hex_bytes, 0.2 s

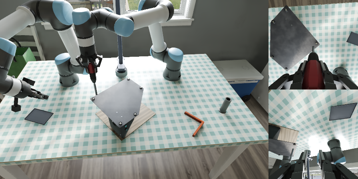R -450 586 597, 23 82 53, -91 0 41, 29. L -222 530 741, 0 100 0, -100 0 -4, 33. Camera 1638, 1 67 74, 100 -1 0

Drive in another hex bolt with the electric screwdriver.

8028057FF800800800A7D69263F7BE800800800FFF
